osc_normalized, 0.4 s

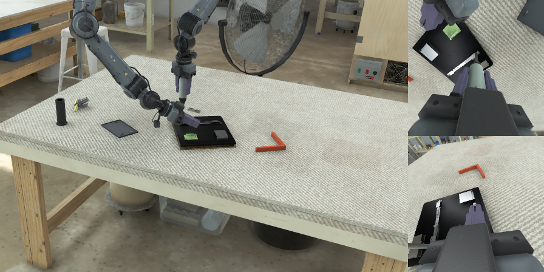R 470 -142 865, 64 61 -47, 67 -74 -4, 2. L 336 -61 947, 0 1 -100, -100 0 0, 35. Base. Camera 1470 -1508 1663, -51 73 -45, 80 60 6

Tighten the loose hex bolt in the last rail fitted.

[0.055, 0.011, 0.009, -0.031, -0.047, 0.059, 1.00, 0.000, 0.000, 0.000, 0.000, 0.000, 0.000, 0.99, 0.000, 0.000, 0.000]
